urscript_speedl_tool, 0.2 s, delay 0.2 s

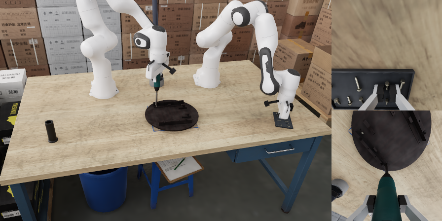R -19 747 1443, 0 100 0, -45 0 -89, 36. L 716 946 1407, 0 100 0, 19 0 98, 9. Camera 961, 2 56 83, 100 -4 0

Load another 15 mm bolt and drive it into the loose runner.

speedl(in_tool([-0.002, 0.002, -0.001, 0.00, 0.00, 0.00]), a=5) # right
rq_move(170) # right
speedl(in_tool([0.000, 0.000, 0.000, 0.00, 0.00, 0.00]), a=5) # left
rq_move(224) # left
